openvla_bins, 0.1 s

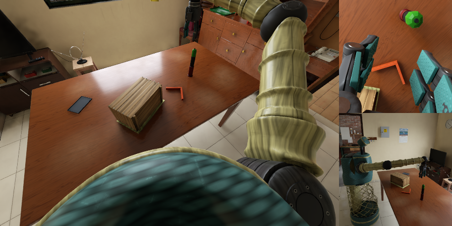R 142 -527 797, 0 59 81, 83 45 -33, 56. Base. Head -16 54. Camera 677, 1 -59 -81

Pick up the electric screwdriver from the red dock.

132 128 130 128 127 128 129 128 128 128 128 128
